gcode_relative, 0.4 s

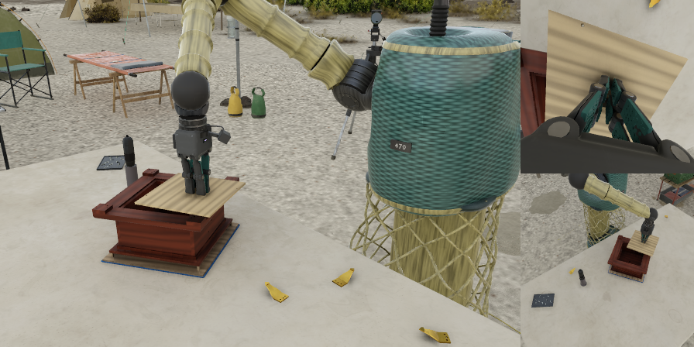R 684 -278 206, 0 1 -100, 94 35 0, 7. Base. Camera 1361 551 661, -68 -63 -37, -67 74 -1

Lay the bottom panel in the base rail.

G91 G1 X-14.0 Y-83.4 Z-2.1 A0.1 B-0.1 C4.4 S0.1
